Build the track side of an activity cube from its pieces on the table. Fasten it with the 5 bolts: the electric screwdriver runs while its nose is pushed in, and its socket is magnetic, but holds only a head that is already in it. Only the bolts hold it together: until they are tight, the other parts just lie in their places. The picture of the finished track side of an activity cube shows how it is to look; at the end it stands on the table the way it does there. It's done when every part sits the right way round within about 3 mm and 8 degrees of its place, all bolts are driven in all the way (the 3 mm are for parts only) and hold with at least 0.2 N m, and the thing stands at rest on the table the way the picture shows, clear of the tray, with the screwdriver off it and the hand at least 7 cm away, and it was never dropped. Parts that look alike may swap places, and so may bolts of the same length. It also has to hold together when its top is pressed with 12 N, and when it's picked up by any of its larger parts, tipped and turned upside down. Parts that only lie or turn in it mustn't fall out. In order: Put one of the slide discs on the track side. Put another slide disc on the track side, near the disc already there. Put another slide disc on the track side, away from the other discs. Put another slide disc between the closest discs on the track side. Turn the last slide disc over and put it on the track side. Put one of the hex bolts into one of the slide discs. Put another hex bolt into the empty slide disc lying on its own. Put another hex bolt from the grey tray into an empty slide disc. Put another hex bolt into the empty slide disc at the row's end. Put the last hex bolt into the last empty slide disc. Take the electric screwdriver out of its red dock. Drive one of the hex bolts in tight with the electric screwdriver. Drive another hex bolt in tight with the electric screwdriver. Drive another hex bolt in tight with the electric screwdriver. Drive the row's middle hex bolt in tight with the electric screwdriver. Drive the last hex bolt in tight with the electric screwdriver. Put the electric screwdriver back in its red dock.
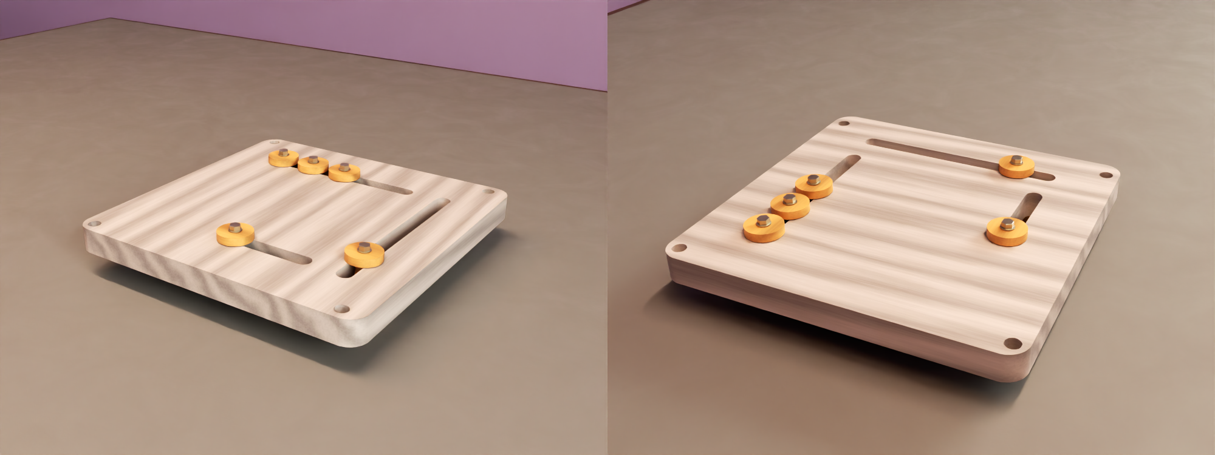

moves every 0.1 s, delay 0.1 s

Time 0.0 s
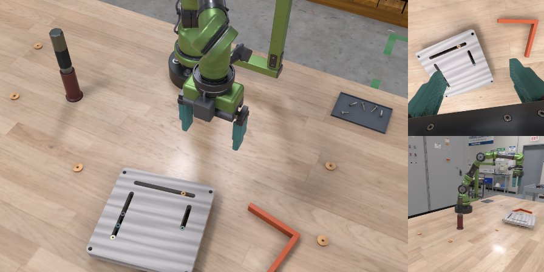C551 R506677393500600500590500457094e499621471

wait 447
R500500500500500500491
R496499501
R491498503500501500482
R482500506500502500500
R474504509500502500473
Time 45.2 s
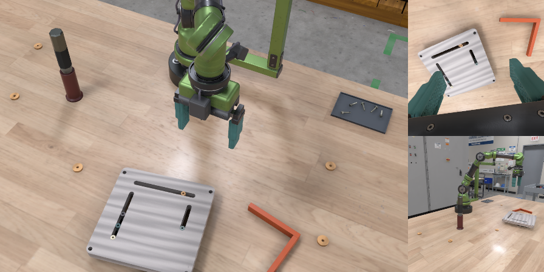C551 R503677394500600500590500456090e499621471

R466509512500503500500
R459514515500504500490
R456520515500504500500
R456524515500504500492
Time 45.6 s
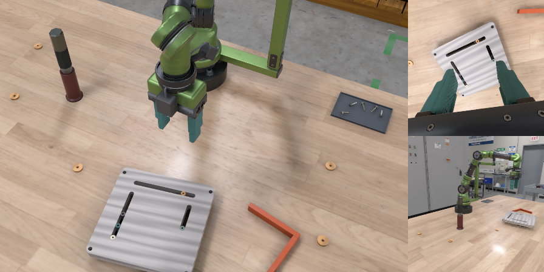C551 R488681399501600500588499452058e495618476

R457526515500504500500
R458527516500504500493
R460528517500504501500
R461529517500504501500
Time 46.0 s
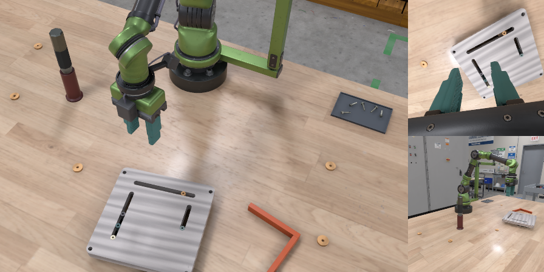C551 R469693406501600500584499446043e491618478

R460530515500504500500
R459532513500504500500
R459533512500503500500
R459532513500503500503
